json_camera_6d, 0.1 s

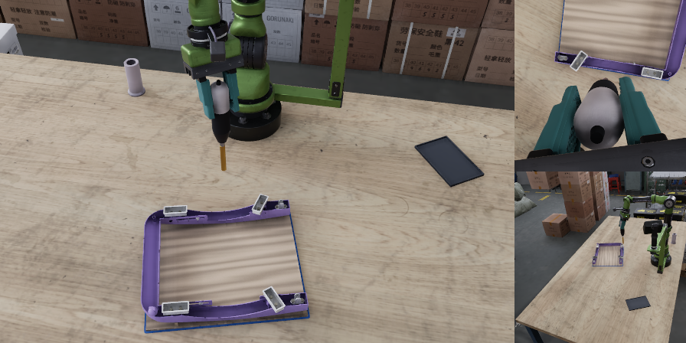R -66 -118 1029, 13 85 50, -90 31 -29, 38. Camera 961, 0 -70 -71
{"arm": {"position": [-0.066, -0.118, 1.029], "rotation": [0.407, 0.418, -0.812, -0.905, 0.309, -0.294], "gripper": 0.038}}

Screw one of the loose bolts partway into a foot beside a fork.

{"arm": {"position": [-0.023, -0.096, 1.049], "rotation": [0.488, 0.388, -0.782, -0.859, 0.369, -0.353], "gripper": 0.000}}
